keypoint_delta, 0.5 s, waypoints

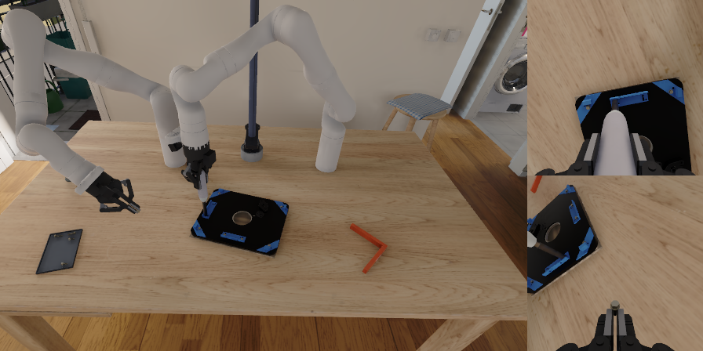R -388 677 635, 65 76 -4, -56 45 -69, 2. L -173 596 683, 0 100 0, 44 0 90, 30. Camera 783, 2 64 77, 100 -4 0

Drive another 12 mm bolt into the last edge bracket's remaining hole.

R524505516511487496525477494 L500506501487501472513501525
